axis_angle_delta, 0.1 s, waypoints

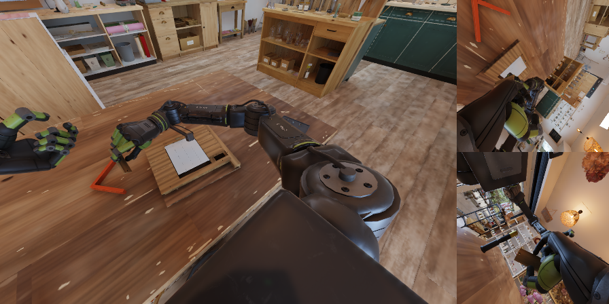R 469 5 193, -2 87 -49, -53 40 75, 15, tips 18 25 107, 17 67 108, 6 45 63, -10 43 56, -22 42 51. L 483 32 345, 0 -94 34, -34 32 88, 16, tips 17 -25 107, 17 -68 107, 7 -43 74, -10 -40 66, -21 -39 60. Base. Head -41 50. Camera 81 -51 535, 48 -43 -76, -66 -75 0

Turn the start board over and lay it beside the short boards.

right position: -2.5 -1.2 -1.8; rotation: -0.69 -0.39 0.61 13.5; gripper: 0.0; thumb: -0.1 0.5 -0.2; index: 0.1 -0.8 -0.3; middle: 0.0 0.0 0.1; ring: 0.0 -0.1 0.1; little: 0.0 -0.1 0.0
left position: 0.0 0.0 0.0; rotation: 0.44 0.79 0.44 0.4; gripper: 1.6; thumb: 0.0 0.0 0.0; index: 0.0 0.0 0.0; middle: 0.0 0.0 0.0; little: 0.1 0.0 -0.1
base: 0.0 -0.1 0.0
